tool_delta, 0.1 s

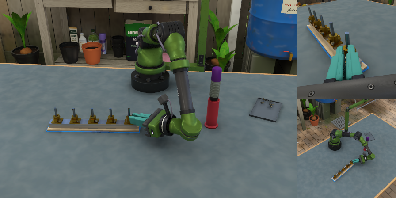R -52 618 943, -80 20 56, 55 -12 83, 8. Camera 668, 0 50 87, 100 1 0

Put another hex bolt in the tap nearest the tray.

R503500498500500500515
